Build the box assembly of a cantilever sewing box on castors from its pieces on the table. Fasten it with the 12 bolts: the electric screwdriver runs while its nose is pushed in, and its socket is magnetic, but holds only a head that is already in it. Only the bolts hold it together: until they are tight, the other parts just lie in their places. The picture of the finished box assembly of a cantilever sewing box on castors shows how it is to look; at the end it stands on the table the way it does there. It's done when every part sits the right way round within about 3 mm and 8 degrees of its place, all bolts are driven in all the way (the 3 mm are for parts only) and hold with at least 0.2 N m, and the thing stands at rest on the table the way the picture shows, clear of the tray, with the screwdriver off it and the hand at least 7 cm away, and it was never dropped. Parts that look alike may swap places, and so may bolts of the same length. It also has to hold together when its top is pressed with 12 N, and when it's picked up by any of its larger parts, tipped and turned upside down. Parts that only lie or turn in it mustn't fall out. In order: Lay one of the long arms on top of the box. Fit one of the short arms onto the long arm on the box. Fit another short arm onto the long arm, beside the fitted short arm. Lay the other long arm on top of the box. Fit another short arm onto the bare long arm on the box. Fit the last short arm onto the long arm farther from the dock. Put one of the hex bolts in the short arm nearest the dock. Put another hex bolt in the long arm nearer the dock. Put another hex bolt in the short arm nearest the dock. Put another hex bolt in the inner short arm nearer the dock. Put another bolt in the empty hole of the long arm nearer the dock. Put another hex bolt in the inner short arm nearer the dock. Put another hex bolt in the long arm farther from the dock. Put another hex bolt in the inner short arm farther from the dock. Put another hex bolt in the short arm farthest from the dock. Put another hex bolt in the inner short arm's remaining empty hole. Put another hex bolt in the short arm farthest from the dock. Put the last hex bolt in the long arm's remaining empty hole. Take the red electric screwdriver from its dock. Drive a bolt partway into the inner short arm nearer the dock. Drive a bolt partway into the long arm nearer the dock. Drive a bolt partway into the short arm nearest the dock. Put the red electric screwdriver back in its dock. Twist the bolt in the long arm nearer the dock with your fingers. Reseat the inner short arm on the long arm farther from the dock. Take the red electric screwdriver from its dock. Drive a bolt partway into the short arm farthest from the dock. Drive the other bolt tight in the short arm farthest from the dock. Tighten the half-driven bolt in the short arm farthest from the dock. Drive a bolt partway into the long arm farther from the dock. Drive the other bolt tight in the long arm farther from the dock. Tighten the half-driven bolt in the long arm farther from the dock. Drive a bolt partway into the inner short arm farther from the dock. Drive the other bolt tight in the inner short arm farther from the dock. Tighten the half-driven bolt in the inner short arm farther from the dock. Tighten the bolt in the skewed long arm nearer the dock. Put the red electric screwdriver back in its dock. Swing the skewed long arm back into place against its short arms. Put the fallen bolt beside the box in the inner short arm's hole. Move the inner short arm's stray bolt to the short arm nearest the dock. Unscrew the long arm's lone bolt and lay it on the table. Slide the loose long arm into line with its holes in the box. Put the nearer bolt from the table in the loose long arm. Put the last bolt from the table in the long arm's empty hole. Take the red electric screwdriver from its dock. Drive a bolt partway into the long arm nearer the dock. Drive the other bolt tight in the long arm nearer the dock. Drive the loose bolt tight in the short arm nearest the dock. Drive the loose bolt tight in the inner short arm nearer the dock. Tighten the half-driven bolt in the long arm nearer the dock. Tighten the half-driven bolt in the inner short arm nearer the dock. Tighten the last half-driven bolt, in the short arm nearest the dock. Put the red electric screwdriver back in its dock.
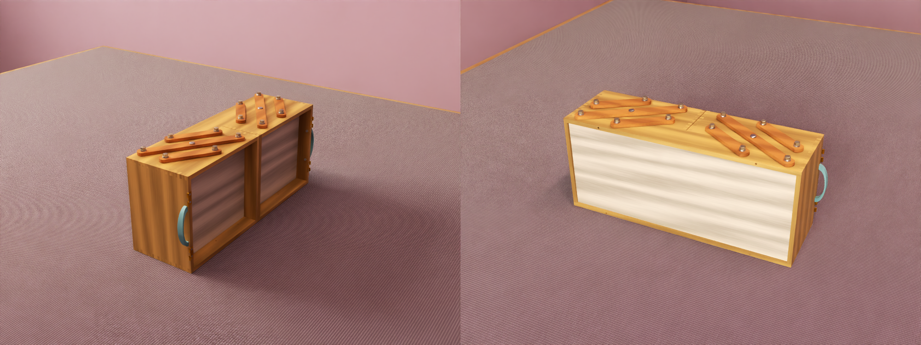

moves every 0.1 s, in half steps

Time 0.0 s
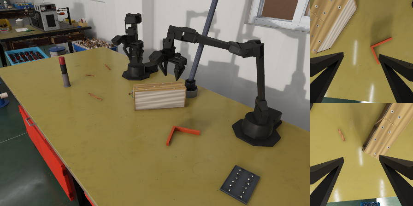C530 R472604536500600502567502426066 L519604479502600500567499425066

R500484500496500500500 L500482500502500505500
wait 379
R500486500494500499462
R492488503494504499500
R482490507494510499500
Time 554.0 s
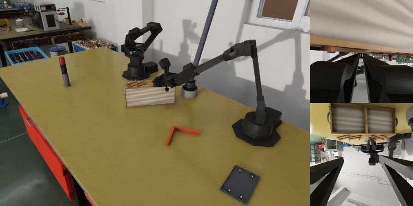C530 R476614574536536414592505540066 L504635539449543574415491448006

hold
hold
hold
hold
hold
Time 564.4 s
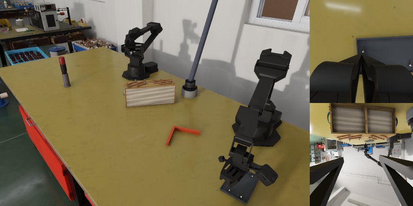C530 R476614574536536414592505540066 L568658375506600494578499563000

L495518506498502499500
L494522508
L492520508
L492512503499502502500
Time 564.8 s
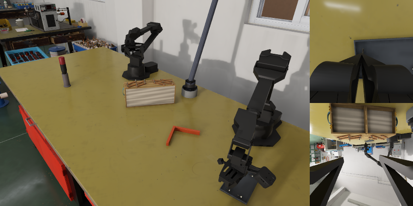C530 R476614574536536414592505540066 L568662376507600494578498562000

L494504499
L499496497497500503500
L503488499
L508486501497502503500
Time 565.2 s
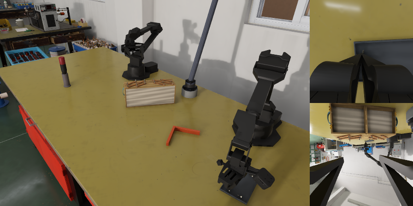C530 R476614574536536414592505540066 L568663376506600494578499562000

L512482503
L514480504496500505500
L514478504
L509470500495494506500
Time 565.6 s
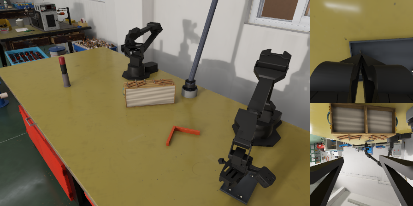C530 R476614574536536414592505540066 L570663377506600494579499562000

L503460497496490509514
L501456494502478516511
L501458494510464522500
L503470493515456526500
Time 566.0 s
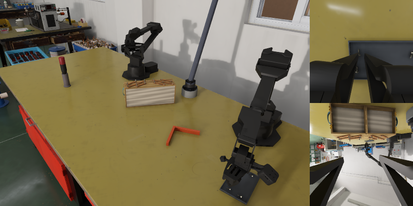C530 R476614574536536414592505540066 L571661379502600498573500568011

L501480492516454527500
L500488491513464521500
L496494494507476514500
L496496494
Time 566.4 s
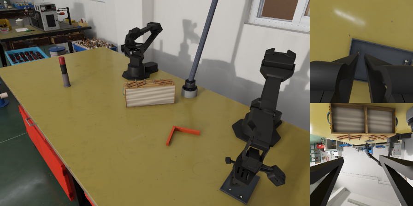C530 R476614574536536414592505540066 L571660379491599507558500582011

hold
hold
hold
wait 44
L496494494497504501500
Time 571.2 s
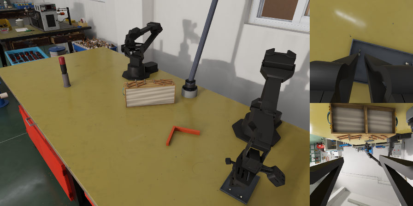C530 R476614574536536414592505540066 L571661379490599507556500583011

L492496492495510502500
L490502489495518502500
L486506487495522502500
L486510487496520500500
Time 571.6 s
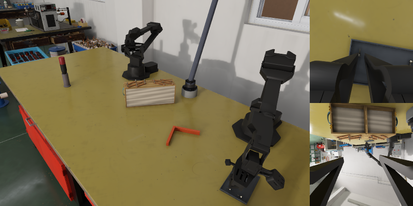C530 R476614574536536414592505540066 L571663379491599508563500578011

L485508489496516500500
L488508492497512501500
L490504498
L492500499498504504500
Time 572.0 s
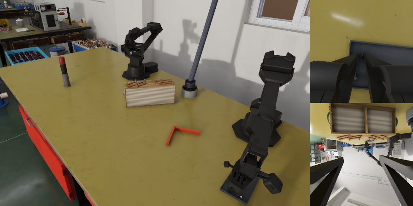C530 R476614574536536414592505540066 L570665378492599509567499574010

hold
L494498499499500502496
hold
hold
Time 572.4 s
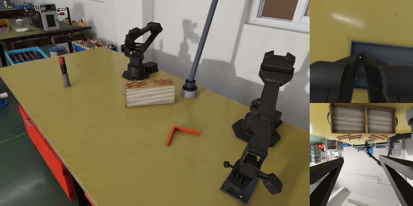C530 R476614574536536414592505540066 L570665378491599508567500574006

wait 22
L495486496497500501500
L492470492495502502500
L491458490492502503500
L491446491
L487436501488506503500
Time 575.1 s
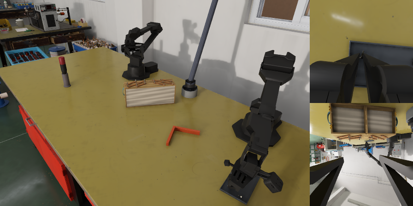C530 R476614574536536414592505540066 L571664379492599509568499573006

L484434517486510498500
L478436540483518494500
L471440564481528489500
L464444585477536488500
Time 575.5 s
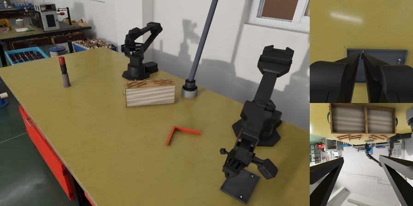C530 R476614574536536414592505540066 L568656385497600502575501566006

L460446598473542488500
L456446608470546489500
L456446609467548490500
L456446609467550490500
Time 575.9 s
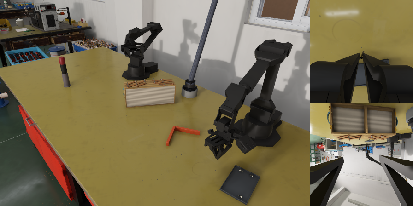C530 R476614574536536414592505540066 L561650402504599488589502546006

L456446609467550492500
L456448609467550496500
L456448609466550498500
L454448613466550502500
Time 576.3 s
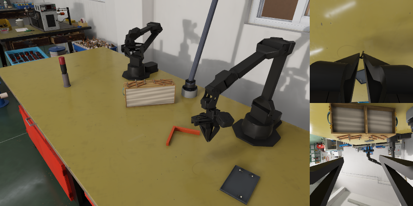C530 R476614574536536414592505540066 L554644420503595470598503520006

L451448616465552504500
L446448621466552507500
L444448626467554510500
L445450629469552510500
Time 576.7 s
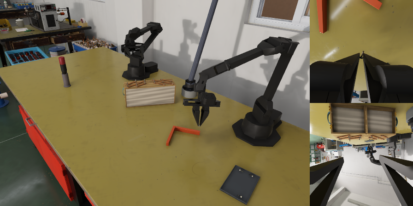C530 R476614574536536414592505540066 L547638437493590457600506495006

L445450629468554512500
L444450631469554515500
L441452633471554516500
L443454637473554516500
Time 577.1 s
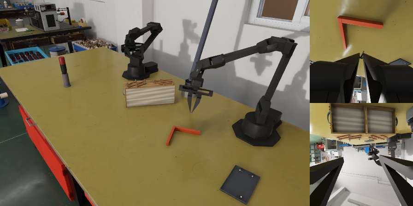C530 R476614574536536414592505540066 L539632460472580447592506461006

L444454639475556517500
L446454640474556519500
L446454640475558522500
L448458641477558523500
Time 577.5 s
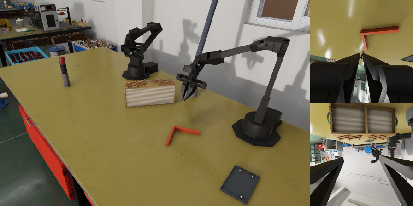C530 R476614574536536414592505540066 L531628482450569448575505434006

L449460644479560523500
L451462649480560524500
L452462652482562525500
L455462651484562526500
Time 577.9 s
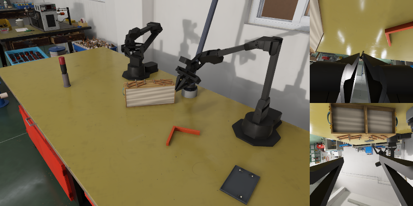C530 R476614574536536414592505540066 L525624504428557461549503413006

L457464650484562526500
L461464651486562527500
L462464654489564526500
L465464653490564526500
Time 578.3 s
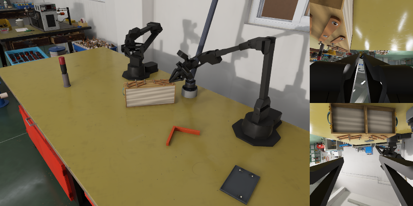C530 R476614574536536414592505540066 L519622526413546484518499402006

L465464647491562525500
L471472629492556523500
L474482611494550519500
L482492589496538514500
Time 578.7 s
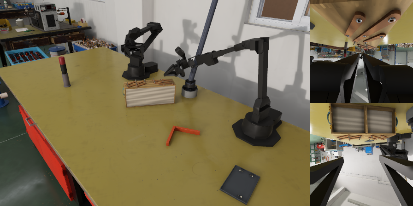C530 R476614574536536414592505540066 L515622545408537508489494401006

L489498569500530511500
L494496548
L496492533503512508500
L497486523
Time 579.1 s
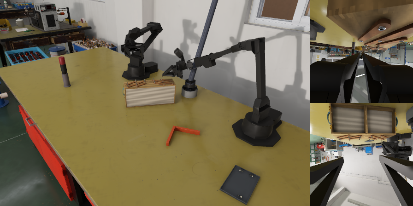C530 R476614574536536414592505540066 L514625551408535517479492402006

L499482517
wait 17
L500480511
hold
hold
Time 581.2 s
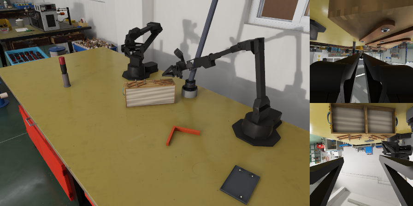C530 R476614574536536414592505540066 L514625551408535517479492403006

hold
hold
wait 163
L499476506505500504500
L497472501509500504500
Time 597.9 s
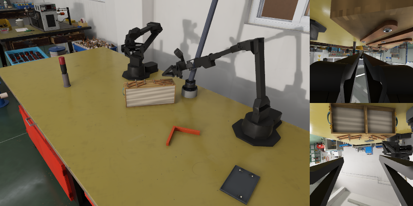C530 R476614574536536414592505540066 L514625552408535518478492403006

L496468498512500503500
L496468494517500501500
L496468489522500501500
L495468487527500499500
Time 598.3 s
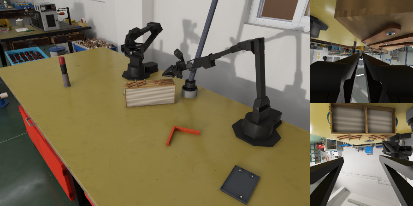C530 R476614574536536414592505540066 L514625552409535520478500402006

L494468489529500500500
L495470491527500499500
L497470492524500500500
L496468494519500502500
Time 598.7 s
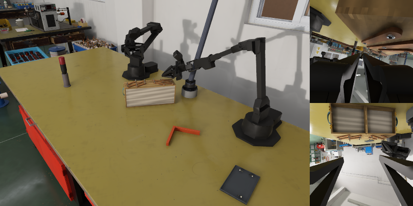C530 R476614574536536414592505540066 L513626551410536525479513403006

L496468494514502504500
L496466494511500505500
hold
hold
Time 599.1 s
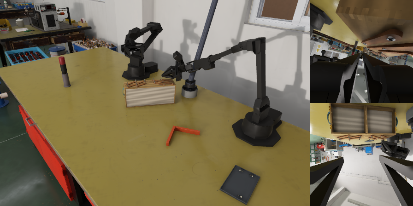C530 R476614574536536414592505540066 L513627551410535526478516404006

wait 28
L497466497
L497470501505500504500
L498478504
L499486506503500503500
L500496509
L503502508501502503500
L503504508
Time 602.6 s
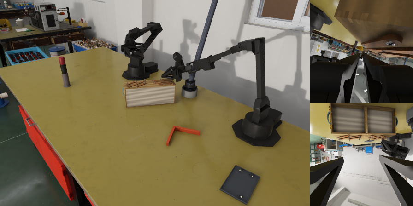C530 R476614574536536414592505540066 L513628551410535526479517404006

L504502506499502502500
L504502506
L504500506
L504498506
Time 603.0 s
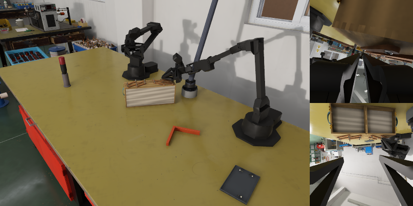C530 R476614574536536414592505540066 L513630551410536526478516404006

hold
hold
hold
hold
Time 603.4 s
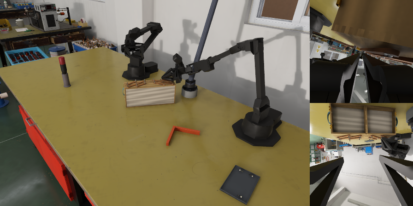C530 R476614574536536414592505540066 L513630551410536526478516404006

hold
hold
hold
hold
L501490503
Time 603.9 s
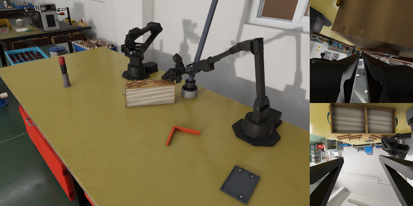C530 R476614574536536414592505540066 L513630551410536526478516404006

L500492500501500503500
L497494497
L494494493
L492496492502498501500
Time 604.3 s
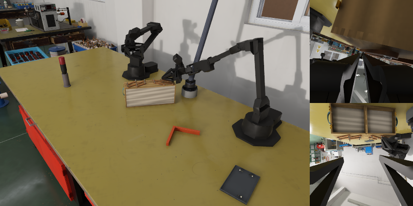C530 R476614574536536414592505540066 L514631551410535526478516404006

hold
L492494492
L494494493
hold
hold
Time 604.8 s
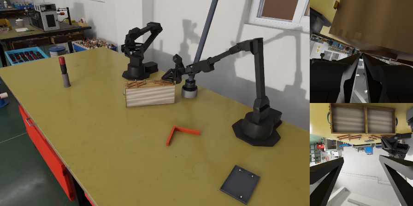C530 R476614574536536414592505540066 L513631551410536526478516404006

hold
hold
hold
hold
hold
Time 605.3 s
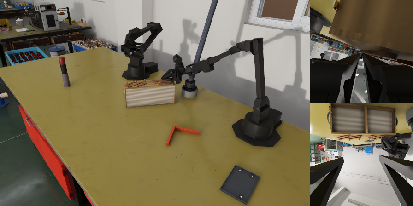C530 R476614574536536414592505540066 L513631551410536526478516404006

hold
hold
hold
hold
hold
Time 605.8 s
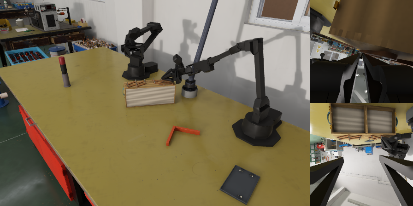C530 R476614574536536414592505540066 L513631551410536526478516404006

hold
hold
hold
hold
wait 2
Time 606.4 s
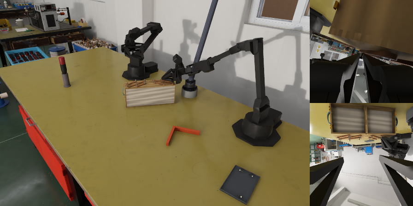C530 R476614574536536414592505540066 L513631551410536526478516404006

hold
hold
hold
hold
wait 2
